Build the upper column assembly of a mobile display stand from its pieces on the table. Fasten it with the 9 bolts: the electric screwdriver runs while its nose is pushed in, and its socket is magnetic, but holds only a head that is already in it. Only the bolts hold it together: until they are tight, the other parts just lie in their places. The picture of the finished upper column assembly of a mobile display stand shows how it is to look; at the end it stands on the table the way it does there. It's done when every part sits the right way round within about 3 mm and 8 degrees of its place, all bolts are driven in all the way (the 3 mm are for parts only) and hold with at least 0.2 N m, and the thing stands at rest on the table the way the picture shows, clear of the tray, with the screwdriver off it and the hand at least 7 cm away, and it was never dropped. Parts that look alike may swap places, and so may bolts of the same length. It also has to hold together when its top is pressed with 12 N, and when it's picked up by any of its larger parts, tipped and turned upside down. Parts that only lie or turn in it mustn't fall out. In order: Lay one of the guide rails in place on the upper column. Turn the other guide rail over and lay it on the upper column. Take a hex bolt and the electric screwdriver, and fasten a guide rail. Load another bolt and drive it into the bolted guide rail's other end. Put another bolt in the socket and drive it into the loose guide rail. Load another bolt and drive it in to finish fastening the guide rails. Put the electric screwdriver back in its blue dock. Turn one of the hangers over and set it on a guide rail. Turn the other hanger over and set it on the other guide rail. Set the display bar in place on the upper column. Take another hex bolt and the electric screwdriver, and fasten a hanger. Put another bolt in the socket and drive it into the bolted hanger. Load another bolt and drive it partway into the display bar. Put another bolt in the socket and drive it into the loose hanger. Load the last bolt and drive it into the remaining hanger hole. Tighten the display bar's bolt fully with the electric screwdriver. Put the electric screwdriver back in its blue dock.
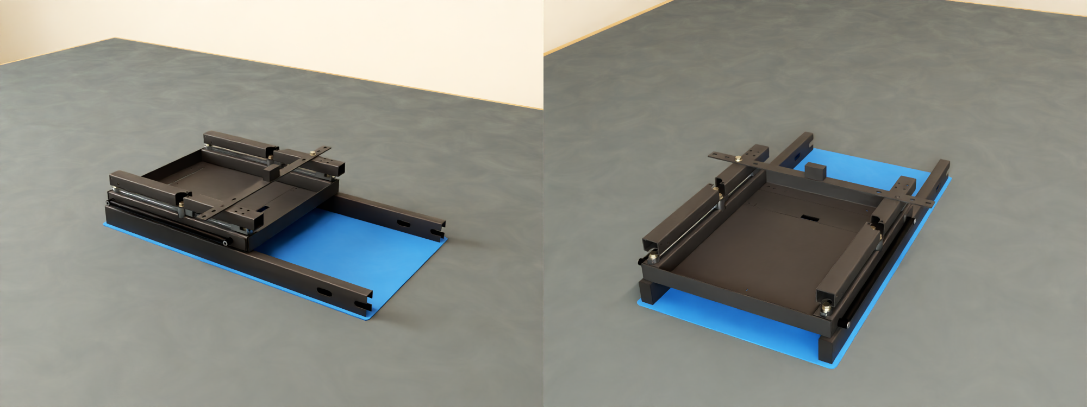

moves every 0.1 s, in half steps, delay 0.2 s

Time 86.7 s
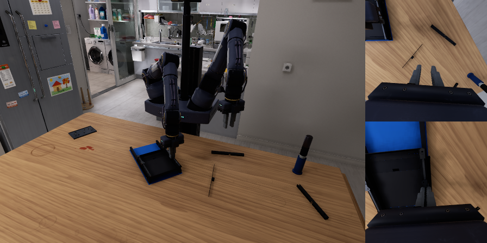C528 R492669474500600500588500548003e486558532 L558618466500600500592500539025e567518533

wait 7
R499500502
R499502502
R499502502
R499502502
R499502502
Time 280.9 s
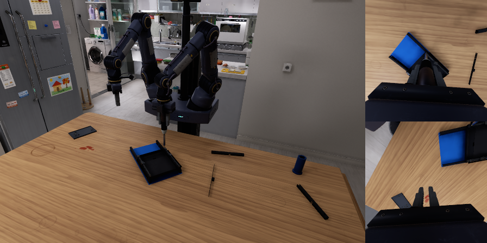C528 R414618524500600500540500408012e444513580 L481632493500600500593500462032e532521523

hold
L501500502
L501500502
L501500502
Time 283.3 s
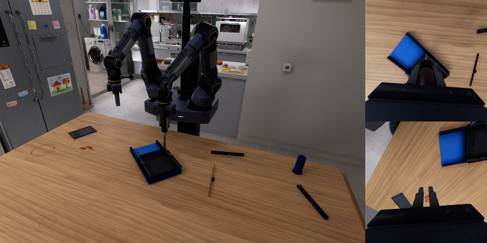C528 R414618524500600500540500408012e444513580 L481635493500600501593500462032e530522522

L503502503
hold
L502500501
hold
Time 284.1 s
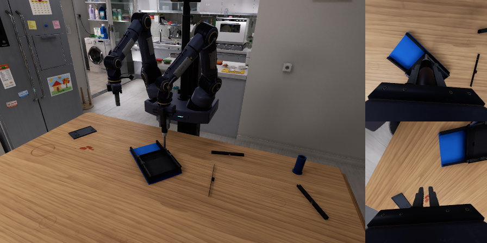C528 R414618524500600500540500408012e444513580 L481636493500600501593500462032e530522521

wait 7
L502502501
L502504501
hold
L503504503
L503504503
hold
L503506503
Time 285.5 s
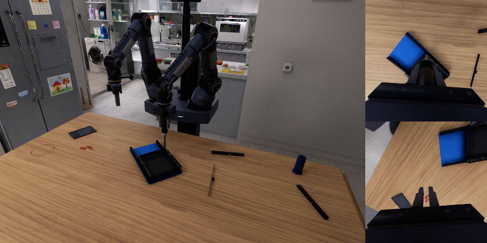C528 R414618524500600500540500408012e444513580 L481636493500600500593500462032e530522521

hold
hold
hold
hold
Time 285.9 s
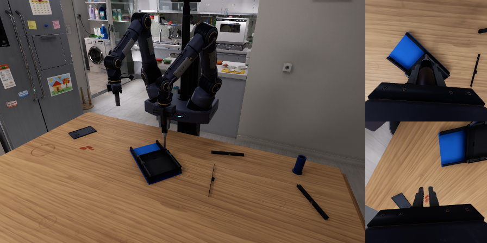C528 R414618524500600500540500408012e444513580 L481636494500600500593500462032e530522521

hold
hold
L502506501
hold
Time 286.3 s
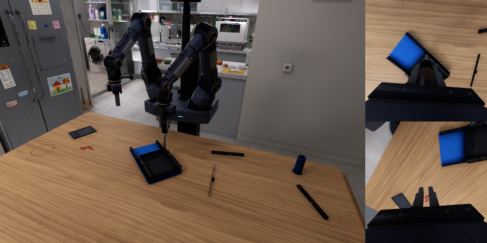C528 R414618524500600500540500408012e444513580 L481636494500600500593500462032e530522521

hold
hold
hold
hold
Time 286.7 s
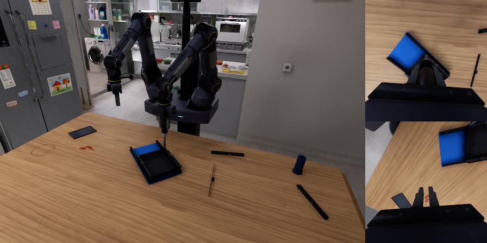C528 R414618524500600500540500408012e444513580 L481636493500600500593500462032e530523521

hold
hold
hold
L503506503
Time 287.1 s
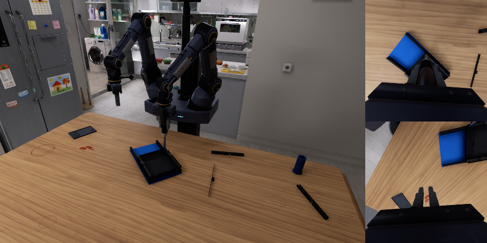C528 R414618524500600500540500408012e444513580 L481636493500600500593500462032e530523521

hold
hold
hold
hold
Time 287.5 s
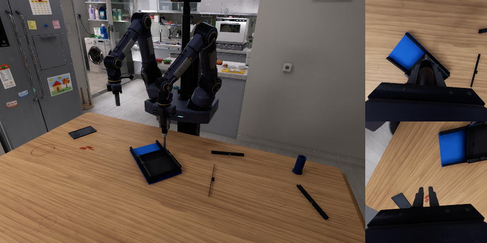C528 R414618524500600500540500408012e444513580 L481637493500600500593500462032e530523521

hold
hold
L502506501
hold
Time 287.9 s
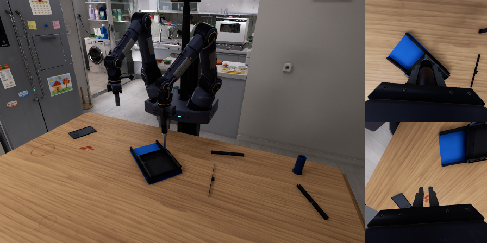C528 R414618524500600500540500408012e444513580 L481637493500600500593500462032e530523521

hold
R502498501
hold
hold
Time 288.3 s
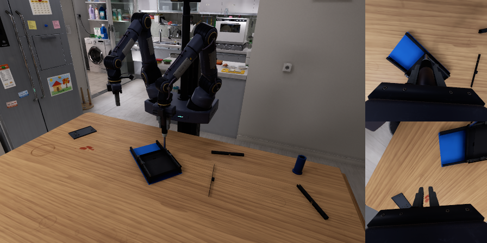C528 R414618524500600500540500408012e444513580 L481637493500600500593500462032e530523521

R501498502 L505506503
hold
hold
hold
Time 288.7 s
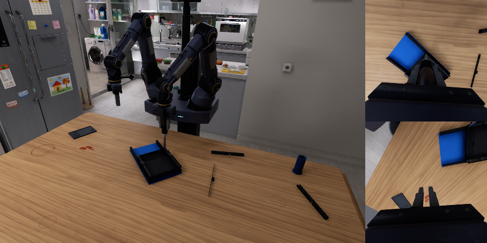C528 R414618524500600500540500408012e444513580 L481637493500600500593500462032e530523521

hold
hold
hold
hold
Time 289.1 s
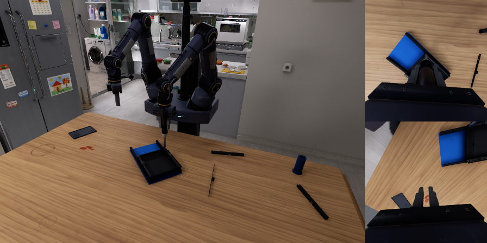C528 R414618524500600500540500408012e444513580 L481637493500600500593500462032e530523521

L502506501
hold
hold
hold
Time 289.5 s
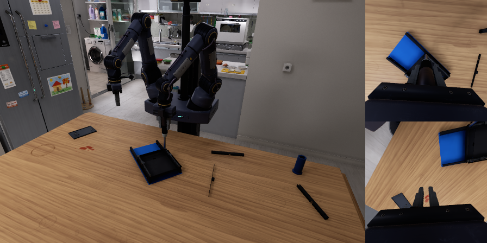C528 R414618524500600500540500408012e444513580 L481637493500600500593500462032e530523521

hold
hold
hold
hold
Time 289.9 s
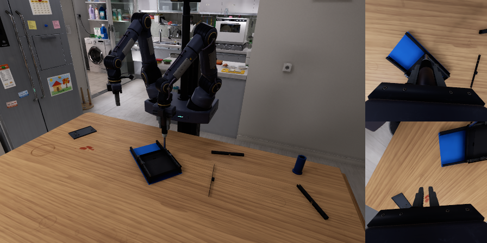C528 R414618524500600500540500408012e444513580 L481637493500600500593500463032e530523521

hold
hold
hold
hold
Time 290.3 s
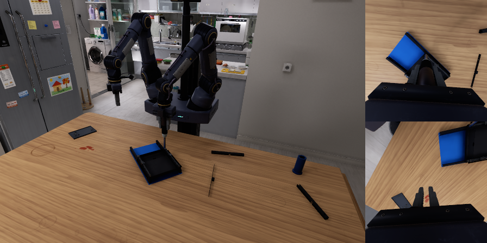C528 R414618524500600500540500408012e444513580 L481637493500600500593500462032e530523521

hold
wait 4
L503500503
L503492503
L503476503
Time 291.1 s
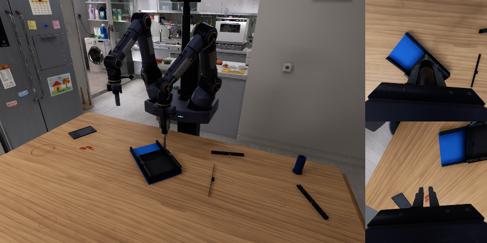C528 R414618524500600500540500408012e444513580 L481637493500600500593500462032e530523521

L505456503
L505432503
L505420503
L520426499
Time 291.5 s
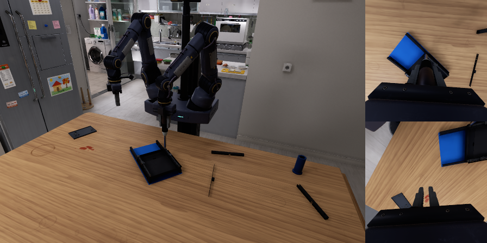C528 R414618524500600500540500408012e444513580 L482633494500600501593500462032e532521523

L543440492
L573464488
L599482483
L611492482
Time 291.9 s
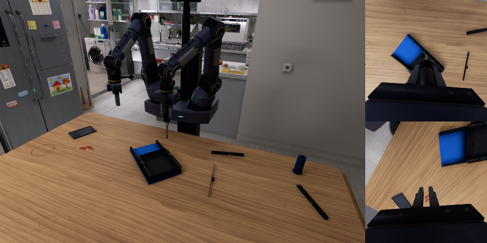C528 R414618524500600500540500408012e444513580 L486619493500600500593500462032e541517529

L611496482
L613498481
L615500481
L613500481
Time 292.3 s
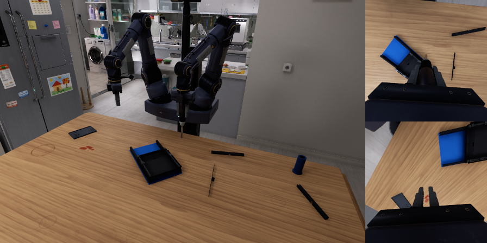C528 R414618524500600500540500408012e444513580 L507616489500600500593500462032e555515534

L609500482
L609498480
L611496480
L613496481
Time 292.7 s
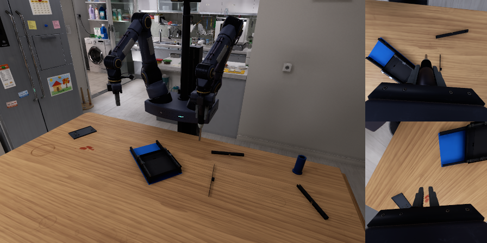C528 R414618524500600500540500408012e444513580 L533617484500600501593500462032e567515542

L614496483
L612498484
L612498484
L609498482
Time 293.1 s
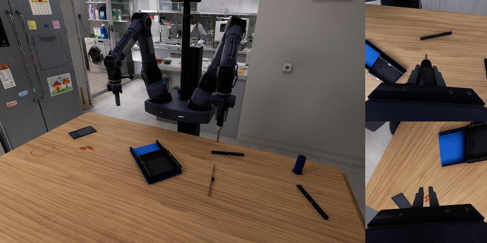C528 R414618524500600500540500408012e444513580 L557617480500600500593500462032e570515544

L609500480
L611500480
L613498481
L614496483
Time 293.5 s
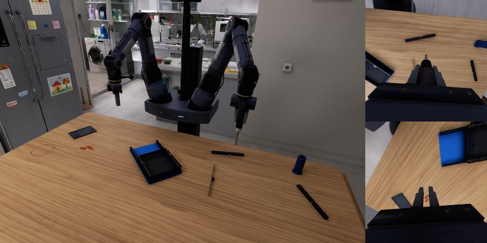C528 R414618524500600500540500408012e444513580 L577617476500600501593500462032e571516542

L614496483
L613498481
L613498481
L612496484
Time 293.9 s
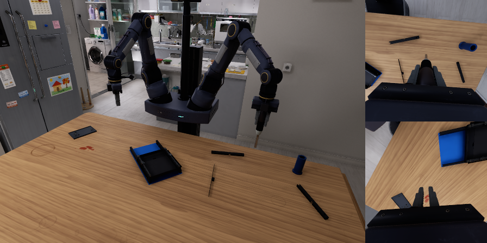C528 R414618524500600500540500408012e444513580 L601617472500600501593501462032e572519533

L612496484
L607496483
L609496482
L605494483
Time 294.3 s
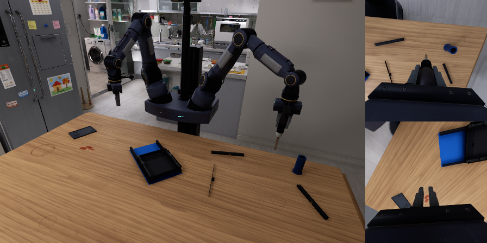C528 R414618524500600500540500408012e444513580 L627618467500600501593501462032e580530520

L601494483
L581494486
L558494492
L532494497
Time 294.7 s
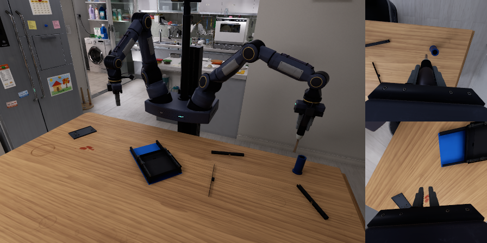C528 R414618524500600500540500408012e444513580 L649618463500600501593501462032e591544512

hold
hold
L499494502
hold
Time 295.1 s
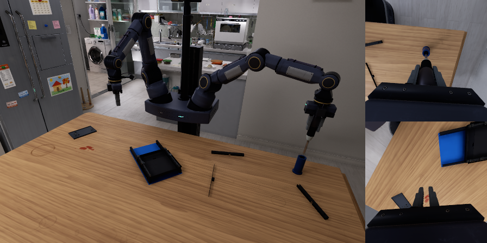C528 R414618524500600500540500408012e444513580 L655618462500600500593500462032e594548511

hold
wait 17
L499498502
L501502502
L501510504
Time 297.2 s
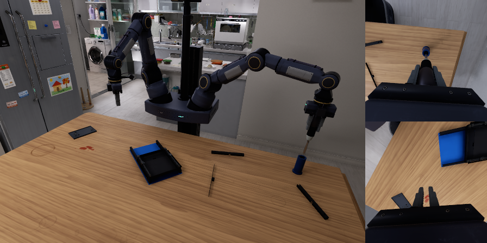C528 R414618524500600500540500408012e444513580 L655617462500600500593500463032e594548511

L499520504
L497530505
L499538502
L501544502
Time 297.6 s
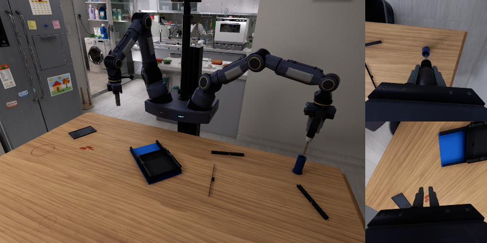C528 R414618524500600500540500408012e444513580 L655620462500600500593500463032e594549511

L499552504
L497558505e502524485
L497558503
L499552502
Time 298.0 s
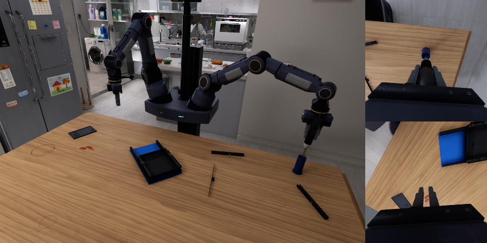C528 R414618524500600500540500408012e444513580 L655630462500600500593500463032e595551509

L501540504
L502530506
L499520504
L499512502
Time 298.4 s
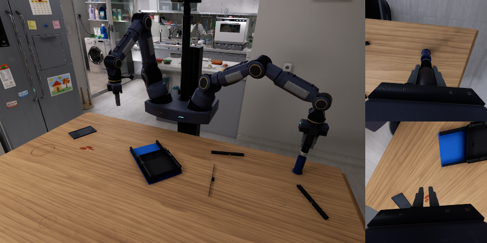C528 R414618524500600500540500408012e444513580 L655643462500600500593500463032e596557507

L498506501
L500502500
hold
hold
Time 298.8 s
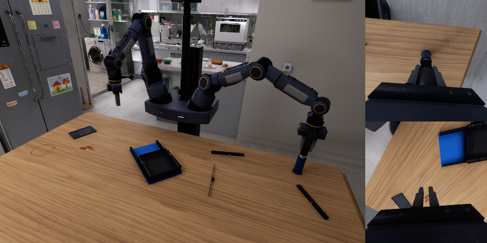C528 R414618524500600500540500408012e444513580 L655646463500600501593501463032e597558506

hold
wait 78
L500498500498500499528
hold
hold
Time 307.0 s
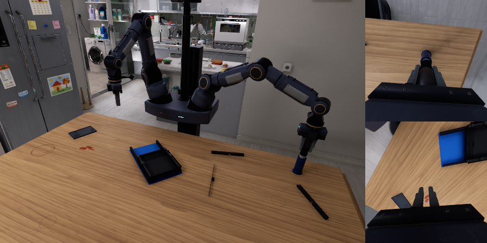C528 R414618524500600500540500408012e444513580 L655646463499600501593501463032e597558506

hold
hold
hold
L499490504
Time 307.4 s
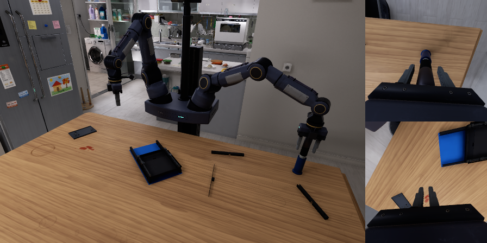C528 R414618524500600500540500408012e444513580 L655646462500600500593500463060e597558506

L499480504
L501462502
L498442501
L498424501
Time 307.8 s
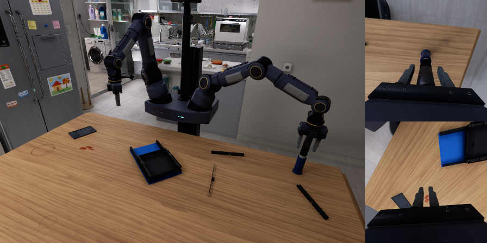C528 R414618524500600500540500408012e444513580 L655644463500600500593500463060e597557507

L497414503
L485420504
L464434504
L437456505
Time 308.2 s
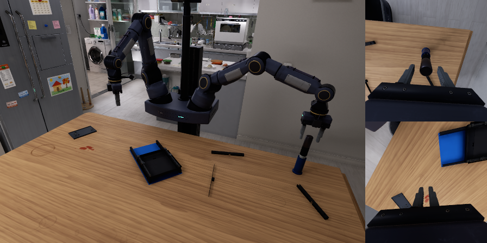C528 R414618524500600500540500408012e444513580 L654627462500600500593500463060e594550510

L415474507
L399486509
L394490508
L392492507
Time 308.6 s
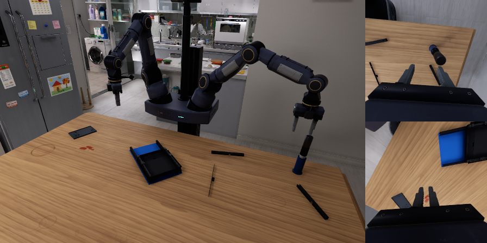C528 R414618524500600500540500408012e444513580 L641621463500600500593500463060e587540513

L394494506e456454527
L390496506
L394496506
L392496507
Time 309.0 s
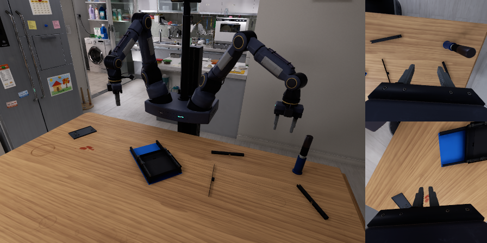C528 R414618524500600500540500408012e444513580 L616619464500600500593500463060e574526522

L389492510
L386490509
L390490507
L394492506
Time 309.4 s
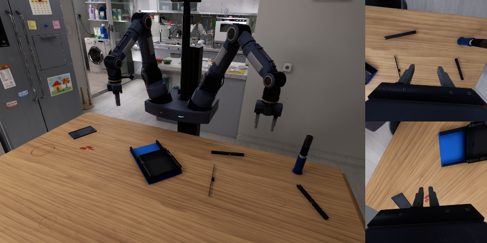C528 R414618524500600500540500408012e444513580 L597619465501600500593499462060e570522527

L398494505
L398496505
L402496504
L416498502
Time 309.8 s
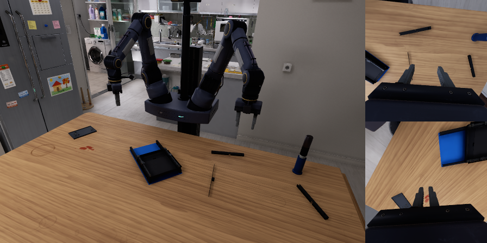C528 R414618524500600500540500408012e444513580 L575618466501600500593499463060e567518533

L440498502
L465498501
L486498502
hold
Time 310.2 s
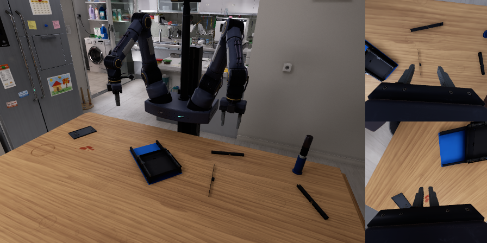C528 R414618524500600500540500408012e444513580 L559617466501600500593499462060e564517533

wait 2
B500501500
B500508500
B500521499
B500536499
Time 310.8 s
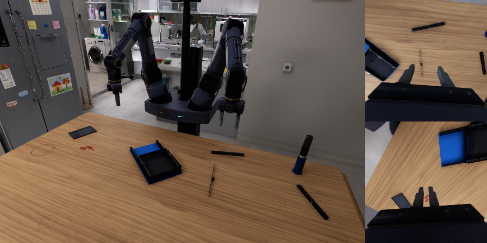C528 R414618524500600500540500408012e445513579 L558617466500600500593500462060e565517533

B500549499
B500558499
B501562499
B501560499
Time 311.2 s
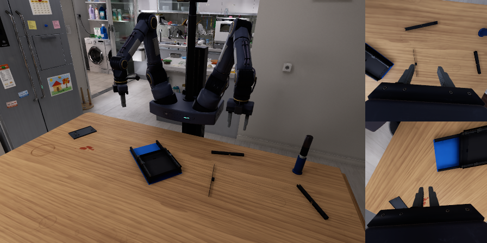C528 R429618518500600500540500408012e462513573 L573617460500600500593500462060e581517526

B500555499
L495498504 B500546499
B500533499
B500517499
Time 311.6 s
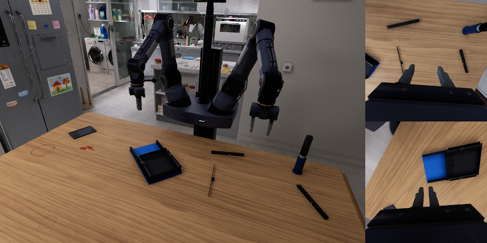C528 R449618510500600500539500408012e479513566 L593617451500600500592500462060e598517519

hold
hold
hold
hold
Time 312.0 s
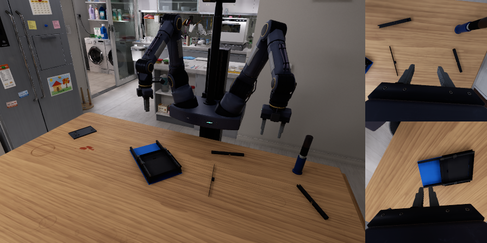C528 R456618507500600500539500408012e487513563 L600617448500600500592500462060e606517515

hold
hold
hold
hold
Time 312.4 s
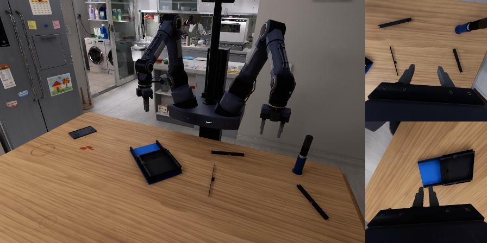C528 R457618507500600500539500408012e487513563 L600617448500600500592500462060e606517515

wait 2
L501498502500500500475
L506504498500498500500
L517512493500494500500
L533526484500488500500
L552540477500484500500
